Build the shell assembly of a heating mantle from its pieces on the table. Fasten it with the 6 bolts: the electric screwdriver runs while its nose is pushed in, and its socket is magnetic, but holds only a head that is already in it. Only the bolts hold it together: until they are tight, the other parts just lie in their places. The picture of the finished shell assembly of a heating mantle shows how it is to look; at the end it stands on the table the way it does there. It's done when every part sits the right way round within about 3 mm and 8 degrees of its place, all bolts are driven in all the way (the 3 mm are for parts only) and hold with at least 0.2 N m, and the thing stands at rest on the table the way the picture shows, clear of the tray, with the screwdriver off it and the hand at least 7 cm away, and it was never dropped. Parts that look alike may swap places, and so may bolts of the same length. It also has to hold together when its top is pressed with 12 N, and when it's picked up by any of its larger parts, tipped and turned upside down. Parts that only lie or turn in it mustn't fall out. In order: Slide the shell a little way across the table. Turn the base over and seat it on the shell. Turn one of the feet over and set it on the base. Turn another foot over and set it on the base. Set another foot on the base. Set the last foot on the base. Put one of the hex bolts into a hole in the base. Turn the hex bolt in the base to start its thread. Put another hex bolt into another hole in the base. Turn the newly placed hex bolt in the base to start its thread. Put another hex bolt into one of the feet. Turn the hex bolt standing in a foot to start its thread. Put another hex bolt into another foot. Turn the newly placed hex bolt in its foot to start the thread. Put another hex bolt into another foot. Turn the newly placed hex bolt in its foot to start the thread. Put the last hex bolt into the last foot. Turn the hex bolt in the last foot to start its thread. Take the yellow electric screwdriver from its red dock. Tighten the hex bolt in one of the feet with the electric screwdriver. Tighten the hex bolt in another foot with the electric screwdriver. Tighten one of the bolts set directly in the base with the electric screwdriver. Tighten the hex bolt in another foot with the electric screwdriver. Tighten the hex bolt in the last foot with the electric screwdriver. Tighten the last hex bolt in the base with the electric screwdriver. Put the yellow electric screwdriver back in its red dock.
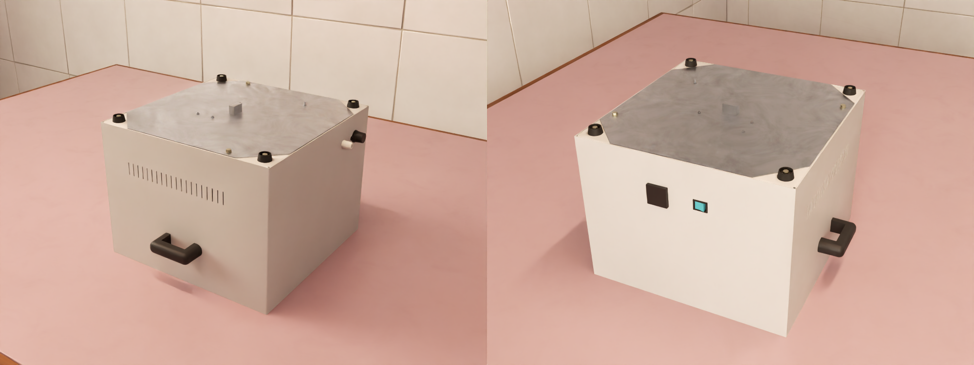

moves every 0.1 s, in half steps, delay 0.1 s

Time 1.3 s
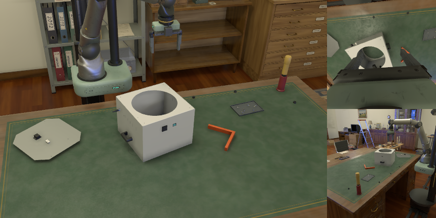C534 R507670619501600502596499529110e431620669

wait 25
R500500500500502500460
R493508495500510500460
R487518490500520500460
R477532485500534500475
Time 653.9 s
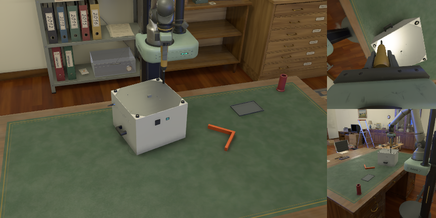C534 R505679619501600499512499401034e506575698

R500510500
hold
hold
hold
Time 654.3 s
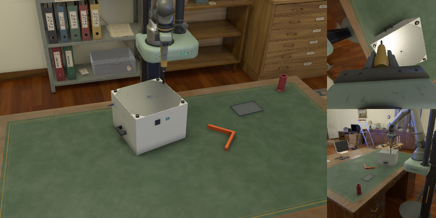C534 R505679619501600499512499401034e506575697

hold
R501510502
hold
hold
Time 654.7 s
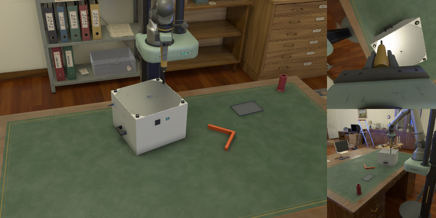C534 R505680619501600499512499401034e506575697

hold
hold
hold
hold
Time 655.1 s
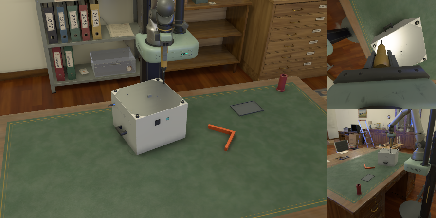C534 R505680619501600499512499401034e506575697

hold
R500510500
hold
hold
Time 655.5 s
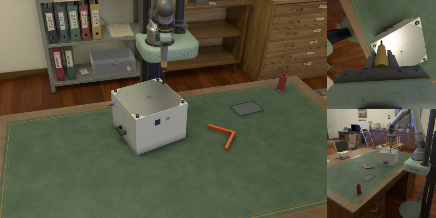C534 R505680619501600499512499401034e506575697

hold
hold
hold
hold
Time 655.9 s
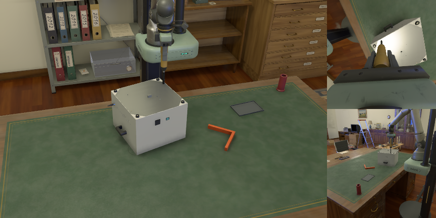C534 R505680619501600499512499401034e506575697

hold
hold
hold
hold
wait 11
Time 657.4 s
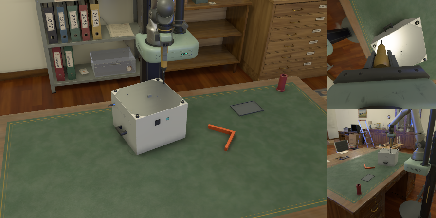C534 R505680619501600499512499401034e506575697

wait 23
R501506502
R501496502
R501484502
R500472500
R508466504
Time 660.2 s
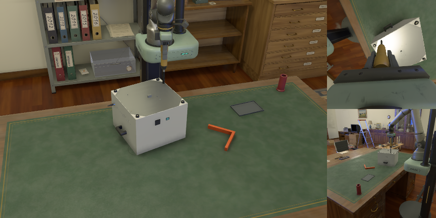C534 R505676619501600500512499401034e506575699

R530476514
R559492527
R580504537
R594510541
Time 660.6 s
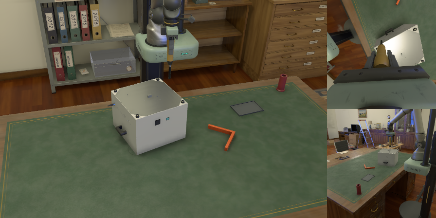C534 R517674624501600499512499401034e506574704

R597514542
R595514543
R596514540
R596512540
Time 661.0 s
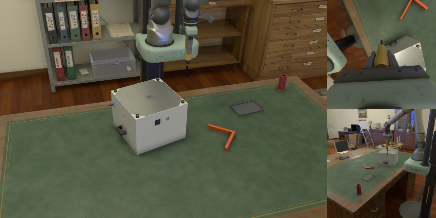C534 R536677632501600499512499401034e508573706

R594510541
R593508543
R594512541
R596514540
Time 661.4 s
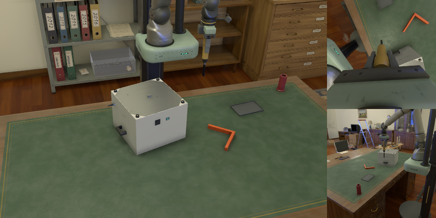C534 R559680643500600500512500401034e515574706

R596514537
R594514539
R594518541
R593520543
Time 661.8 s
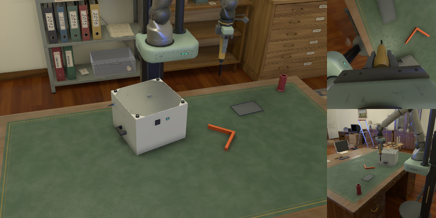C534 R581684651500600500512500401034e525577703

R594516541
R596512540
R596514540
R594516541
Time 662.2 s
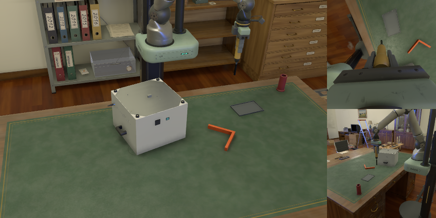C534 R599687659500600500512500401034e534581701

R595514543
R595514543
R595514543
R594512541
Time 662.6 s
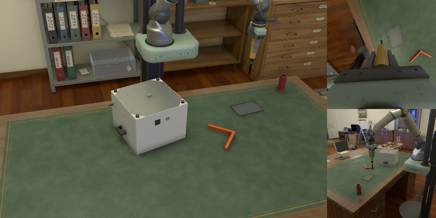C534 R621691668500600500512500401034e547588701

R591512541
R591512541e558548501
R593512543
R594512541
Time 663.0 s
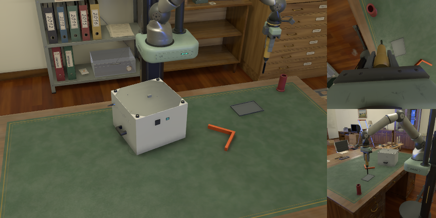C534 R641694678500600500512500401034e561598702

R597512542
R594512539
R588512536
R572510531
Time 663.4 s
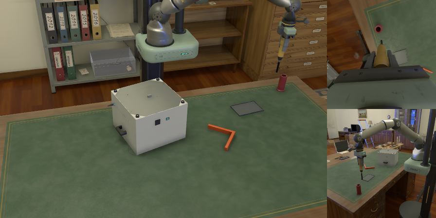C534 R665697688500600500512500401034e579618705

R552506522
R531502513
R512500505
hold
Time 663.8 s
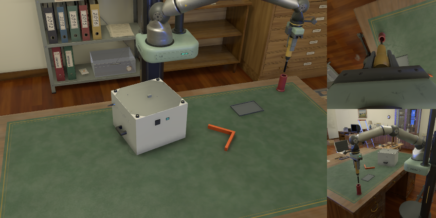C534 R673699691500600500512500401034e585628707

hold
hold
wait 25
R502508499
R502522496
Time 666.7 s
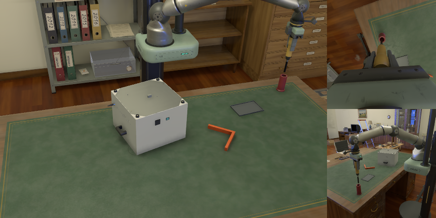C534 R672699691500600500512500401034e585628707

R501538494
R499546496
R499552498
R500554500
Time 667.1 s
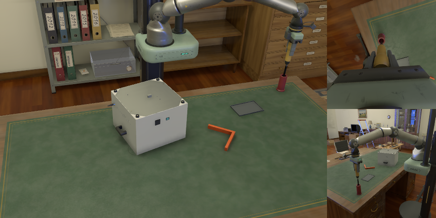C534 R673707690500600500512500401034e586631707

R500552500
R500550500
R500542500
R501530502
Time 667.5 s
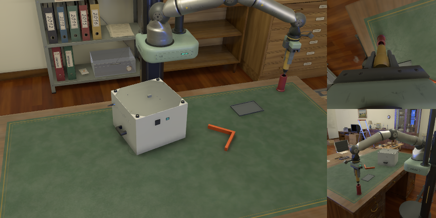C534 R673719690500600500512500401034e588636706

R498518501
R500512500
R500510500
R500510500
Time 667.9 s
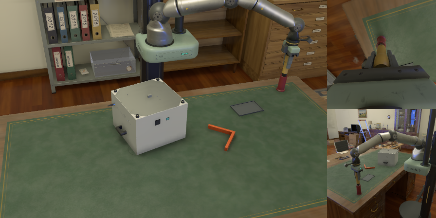C534 R673725690500600500512500401034e589639706

hold
hold
hold
hold
Re503502513
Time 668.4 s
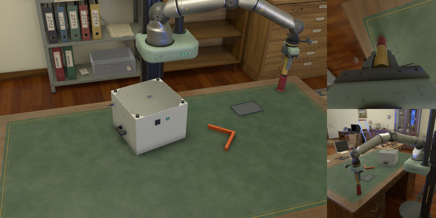C534 R673726690500600500512500401034e589639706

hold
R502502499497500500528
hold
R500502500500500500500
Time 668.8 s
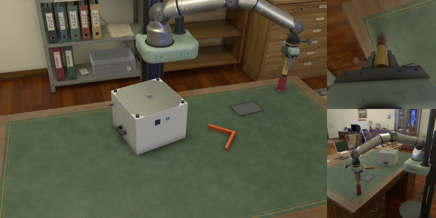C534 R673726690500600500512500401048e589640708

hold
R498494501
R498480501
R498460501
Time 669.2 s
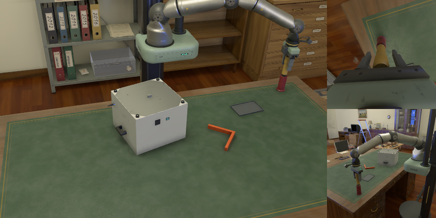C534 R673724690500600500512500401062e589638708

R500442500
R501430502
R501428502
R500436500
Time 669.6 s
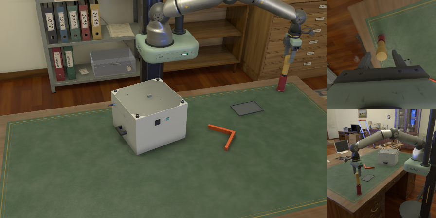C534 R673711690500600500512500401062e587634708

R500452500
R500472500
R500488500
hold
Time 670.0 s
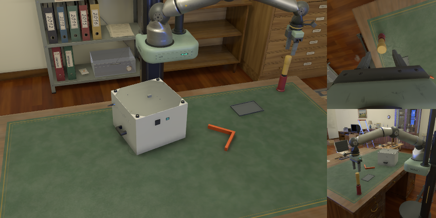C534 R673702690500600500512500401062e586630709

hold
hold
hold
hold
